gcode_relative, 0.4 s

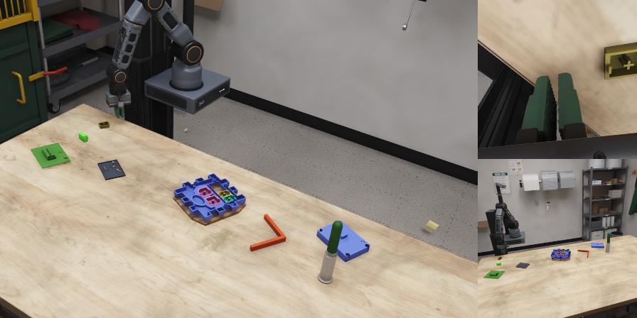R -64 -321 812, 1 0 -100, -51 -86 0, 7. Base. Camera 1385 -1824 1964, -40 73 -55, 85 53 8

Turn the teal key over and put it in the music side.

G91 G1 X-24.4 Y-43.0 Z-1.2 A0.4 B0.3 C-0.5 S8.4
